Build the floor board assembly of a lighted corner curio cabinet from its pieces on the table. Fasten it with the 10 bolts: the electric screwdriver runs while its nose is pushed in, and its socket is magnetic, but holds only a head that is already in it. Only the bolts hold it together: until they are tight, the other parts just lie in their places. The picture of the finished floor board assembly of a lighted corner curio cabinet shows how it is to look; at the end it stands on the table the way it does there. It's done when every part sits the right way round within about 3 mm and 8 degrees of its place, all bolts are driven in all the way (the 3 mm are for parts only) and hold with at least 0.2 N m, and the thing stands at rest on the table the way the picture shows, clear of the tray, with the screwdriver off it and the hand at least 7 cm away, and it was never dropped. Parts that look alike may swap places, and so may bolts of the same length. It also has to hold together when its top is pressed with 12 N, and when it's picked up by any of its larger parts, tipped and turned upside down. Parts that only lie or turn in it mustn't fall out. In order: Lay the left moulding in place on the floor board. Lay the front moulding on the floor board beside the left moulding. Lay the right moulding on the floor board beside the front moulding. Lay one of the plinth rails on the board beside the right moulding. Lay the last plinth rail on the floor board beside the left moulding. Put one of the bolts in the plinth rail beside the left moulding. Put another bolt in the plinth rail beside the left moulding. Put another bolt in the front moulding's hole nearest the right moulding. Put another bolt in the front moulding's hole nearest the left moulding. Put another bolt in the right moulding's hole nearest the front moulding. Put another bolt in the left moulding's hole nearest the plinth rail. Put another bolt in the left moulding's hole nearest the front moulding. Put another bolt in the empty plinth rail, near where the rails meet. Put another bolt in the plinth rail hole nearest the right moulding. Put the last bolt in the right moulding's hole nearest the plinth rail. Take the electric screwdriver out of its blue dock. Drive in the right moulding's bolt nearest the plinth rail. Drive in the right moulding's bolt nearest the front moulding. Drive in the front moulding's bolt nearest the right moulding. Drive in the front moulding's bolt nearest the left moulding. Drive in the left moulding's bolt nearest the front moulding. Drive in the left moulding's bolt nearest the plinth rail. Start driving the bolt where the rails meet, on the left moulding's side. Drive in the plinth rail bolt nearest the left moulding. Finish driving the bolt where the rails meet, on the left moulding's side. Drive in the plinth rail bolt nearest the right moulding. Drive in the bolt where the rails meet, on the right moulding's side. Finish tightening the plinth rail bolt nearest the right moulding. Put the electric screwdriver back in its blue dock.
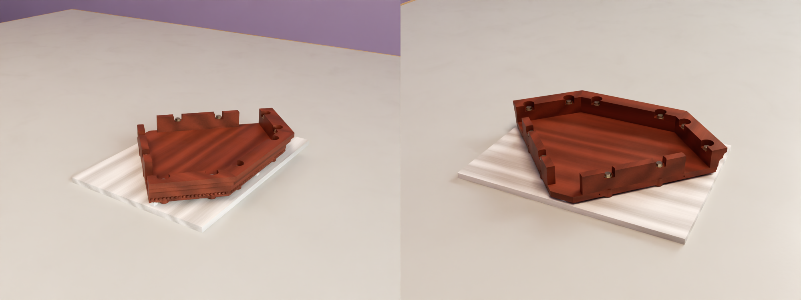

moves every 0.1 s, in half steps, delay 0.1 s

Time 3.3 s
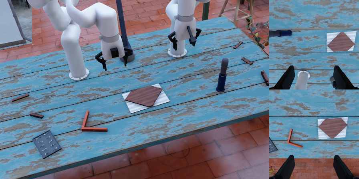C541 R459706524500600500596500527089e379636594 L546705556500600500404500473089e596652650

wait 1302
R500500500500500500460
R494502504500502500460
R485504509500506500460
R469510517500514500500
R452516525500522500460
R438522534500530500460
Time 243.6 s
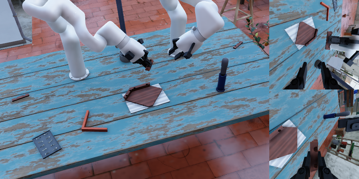C541 R499721546566573483567432471016e373639586 L535714554430571511429430507035e519643630

R507524509516534509500 L596522535503500493500
R507522509516534509500 L591522541
R505522509516534509500 L593520546502502494500e544488495
R506522511516534509500 L592520550503502493500
R507522509514534508500 L585520550501502492500
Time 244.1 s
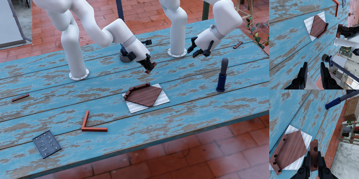C541 R501728548553581475558444441016e384636595 L560719565434574512426433505032e530640627

R507522509514532508500 L581522554501504494500e537492505
R507520509516532509500 L579524560501506494500
R506520511516534509500 L575524563498508495500
R506522511516534509500 L575526565496508494500e536494513
R506524511516534509500 L575526569496508494500
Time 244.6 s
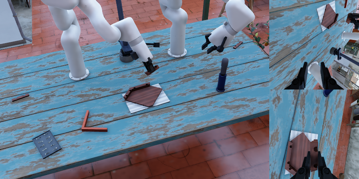C541 R502733550540587473542456421016e392635597 L580725578437577514424436509032e541638628

R509522510516532509500 L569528569497510492500
R508522512516532509500 L569528569495512491500e528496516
R508520512514532508500 L568526570492512492500
R508522512516534509500 L569526573491514492500
R506522511516534509500 L564526573491514490500
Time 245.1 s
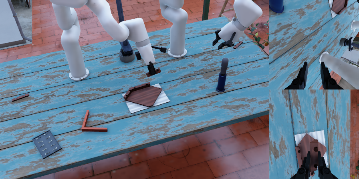C541 R505739554524594477516473405016e401636598 L601733599444581515421442520032e550637633

R506522511516532509500 L561526572490516487500
R507522514516534509500 L565526578487516486500e503498508
R506522511516534509500 L563528577487518484500
R504522511516534509500 L563532581486518483500
R506522511516532509500 L561532576484520480500
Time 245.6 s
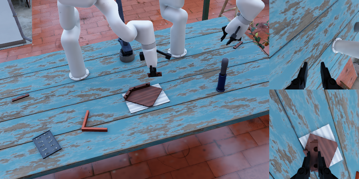C541 R506745557510598486487487402016e411638598 L618740619455588513420454538032e554636636

R507522514515532506500 L560528573485520478500
R506522511515532506500 L560528569485520474500
R505528509514528508500e537514505 L559530566486520472500
R507532505510520507500 L557530566487520470500
R504538506507512503500 L554530567489518469500
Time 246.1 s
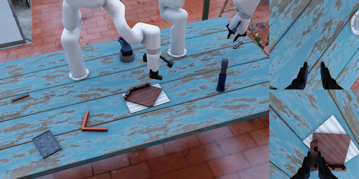C541 R508752559501600497461498408016e420642598 L633748637475597506422476558032e555636638

R502538501502508501500 L550532561491516470500
R499538497 L545534552492514473500
R499528502 L533536536494512478500
R499518502 L521536522496508483500
R501508503 L509530508
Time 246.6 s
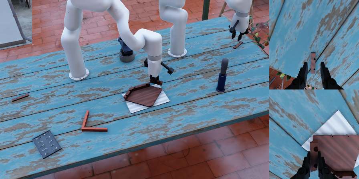C541 R508761560499600499456499410016e426645598 L644756650496600501427496568032e559636644

L506520501
hold
L501504498
hold
hold
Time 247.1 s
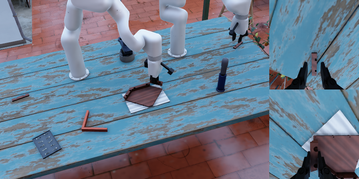C541 R508762560500600499457499410016e427645598 L645760651499600500428500569032e562636648

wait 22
R501504498
R503508499
R503510499501500498500
R504510500
R501510498
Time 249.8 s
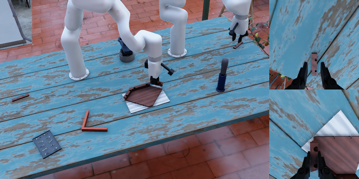C541 R509763560500600499457499410016e428646598 L645760651500600500428500569032e562636648

R503510499
R503510499
R500512500
R499510502
R497508501
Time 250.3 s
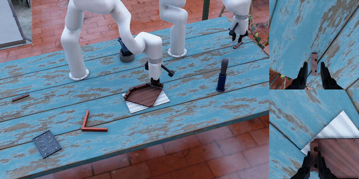C541 R509766560501600499457500410016e429647598 L645760651500600500428500569032e562636648

R497506501
R498504499
R498504499
R497504501
R499504502
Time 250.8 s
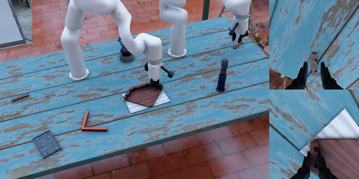C541 R509767560501600499457499410016e430647598 L645760651500600500428500569032e562636648

R499504502
R500504500
R500504500
R500506500
hold
R500500500
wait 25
R500498500
hold
R500498500
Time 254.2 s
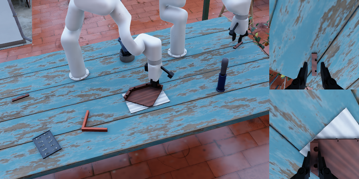C541 R508768560500600499457499410016e430647598 L645760651500600500428500569032e562636648

R498498499
hold
R500502500
hold
R499506502
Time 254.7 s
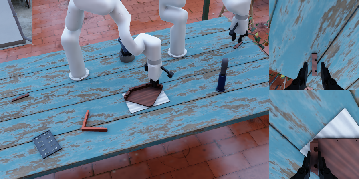C541 R508767560501600499456499410016e430647598 L645760651500600500428500569032e562636648

hold
R499504502
R500504500
R500506500
hold
R500500500
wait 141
R500500500500500500515
R500500500500500500511
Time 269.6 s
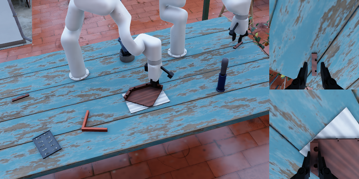C541 R508768560500600499457499410016e430647598 L645760651500600500428500569032e562636648

hold
hold
R500498500 L500502500
R500492500 L500506500
R500480500 L498514499
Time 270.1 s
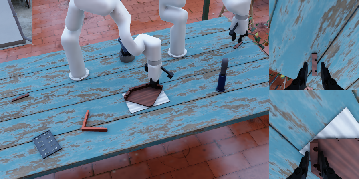C541 R508768560500600499457499410027e430647598 L645761651500600500428500569032e562636648

R500464500 L498522499
R501448498 L500526500
R503438499 L501526503
R500438500 L500524500
R499454502 L498520499
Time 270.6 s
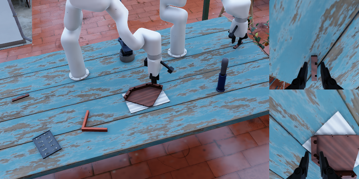C541 R508759560501600499457499410027e424644598 L645765651499600500428500569032e566638654

R498470499 L498516499
L500512500
R500496500 L501512498
L502512501
L500512500
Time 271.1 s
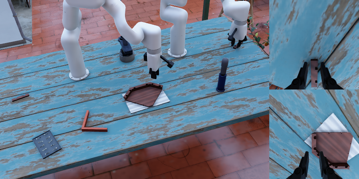C541 R508750560500600499457499410027e420642598 L645770651500600500428500569032e569639658

L501510498
L500508500
L500506500
hold
hold
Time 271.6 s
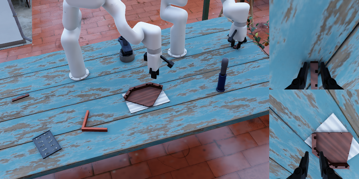C541 R508750560500600499457499410027e420642598 L645773651500600500428500569032e572640661

hold
L499500502500500500468
hold
L500500500
hold
hold
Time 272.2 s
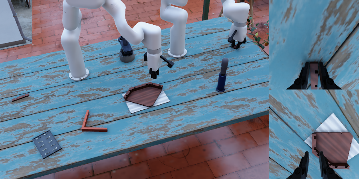C541 R508750560500600499457499410027e420642598 L645773651500600500428500569021e572640661

hold
hold
hold
hold
hold
